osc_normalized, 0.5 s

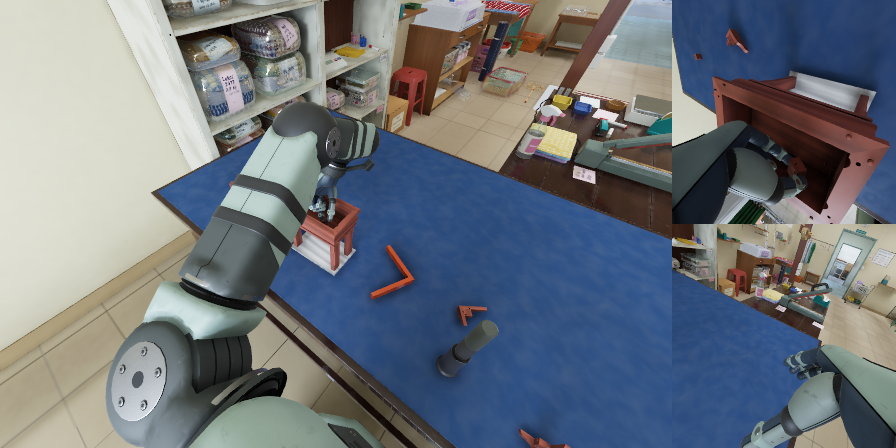R 522 -505 1083, 0 50 -87, 100 0 0, 81, tips 13 -10 103, 18 89 104, 3 89 105, -11 90 102. L 466 371 939, -52 -51 -68, 4 -82 58, 8, tips 12 -25 105, 13 -53 106, 6 -36 62, -8 -34 55. Base. Head 39 48. Camera 116 49 1443, 52 43 -74, 63 -77 0

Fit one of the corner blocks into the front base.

[0.000, 0.000, 0.000, 0.000, 0.000, 0.000, -1.00, 0.000, 0.000, 0.000, 0.000, 0.000, 0.000, 0.000, 0.000, 0.000, 0.000, 0.000, 0.000, -0.033, -0.067, -0.076, 0.021, 0.019, -0.029, 0.89, 0.000, 0.000, 0.000, 0.000, 0.000, 0.000, 0.000, 0.000, 0.000, 0.000, 0.000, 0.000, 0.000, 0.000, 0.000, 0.000, 0.000]
